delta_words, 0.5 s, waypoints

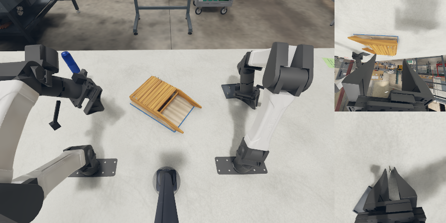R 438 618 437, 29 92 -26, -64 -2 -77, 20. L -263 452 332, 47 75 46, -67 -3 74, 70. Camera 1392, 0 84 55, 100 0 0

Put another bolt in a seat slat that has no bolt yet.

R right 0 tipaway 0 close 20 L right 0 tipaway 0
